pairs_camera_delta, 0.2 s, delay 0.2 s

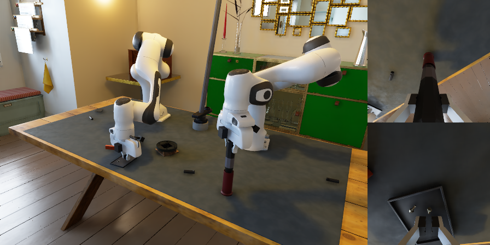R -278 165 1278, -2 94 35, 73 26 -63, 8. L 179 91 991, -3 94 34, 33 33 -88, 32. Camera 633, 3 -94 -35

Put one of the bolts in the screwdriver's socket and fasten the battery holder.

R: position x=+0 y=+2 z=+0 rotation rx=-0.1 ry=+0.0 rz=+0.0 grip=+1 | L: position x=+0 y=-1 z=+0 rotation rx=+0.5 ry=+0.0 rz=+0.0 grip=-31
